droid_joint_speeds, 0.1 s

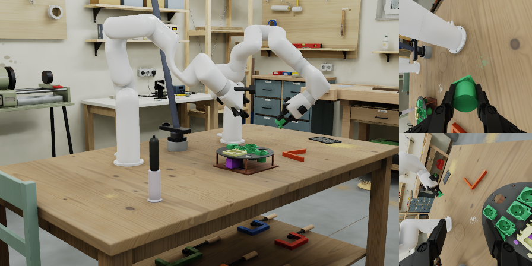R joints 53 -11 -23 140 73 42 -50, 413 2 244, 4 82 -57, 44 -53 -73, 66. L joints 36 33 -78 127 24 98 96, 278 466 130, -53 -51 -67, 13 73 -67, 34. Camera 1681 -1496 498, -70 69 -18, 70 72 0

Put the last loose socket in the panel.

[0.12, 0.25, 0.03, -0.08, 0.76, 0.20, -0.71, 0.26, -0.31, 0.18, 0.44, -0.25, 0.38, 0.80, 0.45, 1.00]
